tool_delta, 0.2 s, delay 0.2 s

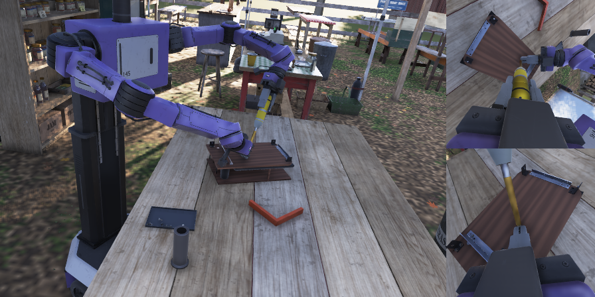R 146 593 1157, 37 67 64, 86 0 -51, 2. L 206 426 1256, -26 85 -45, -65 -50 -57, 34. Base. Camera 685, 4 45 89, 100 -10 0

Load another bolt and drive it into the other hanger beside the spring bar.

R499500501500500500498 L502503501500500500467 B500500500
